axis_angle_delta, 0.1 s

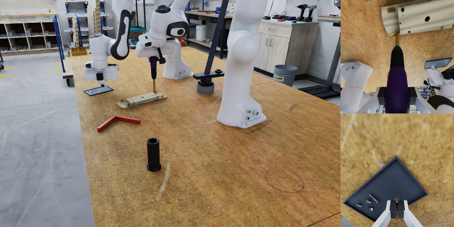R 552 -247 36, 0 0 -100, -93 37 0, 2. L 299 -48 208, 4 -46 -89, 100 8 0, 34. Camera 692 1173 509, -33 -84 -44, -93 37 0

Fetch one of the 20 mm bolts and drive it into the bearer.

right position: 0.0 0.0 0.0; gripper: 0.0
left position: -0.1 0.1 0.0; rotation: -0.57 -0.82 -0.03 0.3; gripper: 0.0
